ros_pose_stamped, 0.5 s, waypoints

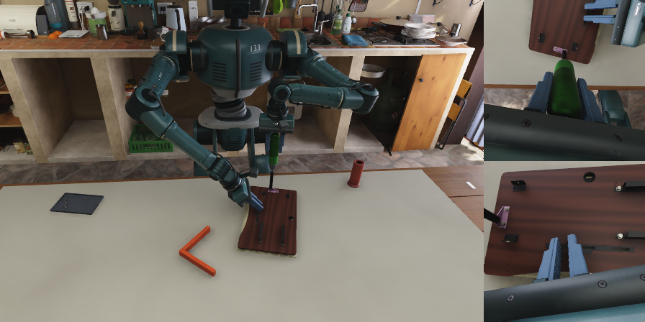R 428 51 791, 1 65 -76, 100 0 1, 12. L 337 110 964, 1 0 -100, -22 -98 0, 32. Base. Camera 1277 -111 1543, -83 10 -55, 10 99 2
right_pose: {position: {x: 0.4282, y: 0.0512, z: 0.7907}, orientation: {x: -0.664, y: -0.663, z: -0.248, w: 0.241}}
right_gripper: {position: 0.0117}
left_pose: {position: {x: 0.3371, y: 0.1099, z: 0.9645}, orientation: {x: -0.994, y: 0.108, z: -0.003, w: 0.001}}
left_gripper: {position: 0.0325}
base: {forward: 0.0000, left: 0.0000, turn_left: 0.000}

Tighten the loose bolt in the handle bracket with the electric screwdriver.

right_pose: {position: {x: 0.4281, y: 0.0512, z: 0.7889}, orientation: {x: -0.665, y: -0.660, z: -0.251, w: 0.245}}
right_gripper: {position: 0.0116}
left_pose: {position: {x: 0.3371, y: 0.1099, z: 0.9545}, orientation: {x: -0.994, y: 0.109, z: 0.001, w: 0.000}}
left_gripper: {position: 0.0001}
base: {forward: 0.0000, left: 0.0001, turn_left: 0.000}
